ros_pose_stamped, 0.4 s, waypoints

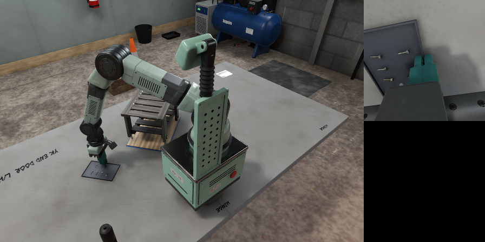R 389 271 775, 0 -2 -100, 65 -76 1, 3. Camera -491 473 1644, 63 -48 -61, -62 -79 -2
pose: {position: {x: 0.3894, y: 0.2712, z: 0.7753}, orientation: {x: 0.939, y: 0.344, z: -0.002, w: 0.008}}
gripper: {position: 0.0029}

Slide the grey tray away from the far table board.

pose: {position: {x: 0.3402, y: 0.3937, z: 0.7742}, orientation: {x: 0.915, y: 0.403, z: -0.002, w: -0.003}}
gripper: {position: 0.0005}
